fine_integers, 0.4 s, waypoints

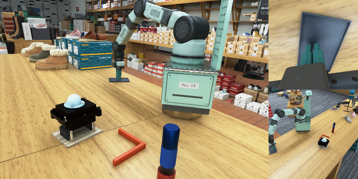R 434 -415 27, 0 0 -100, 65 -76 0, 6. Camera 81 870 389, 17 -93 -32, -98 -19 4
43393,-41507,2749,-29406,-10951,52,621

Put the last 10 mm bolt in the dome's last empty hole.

43392,-41596,1991,-28735,-12607,56,558
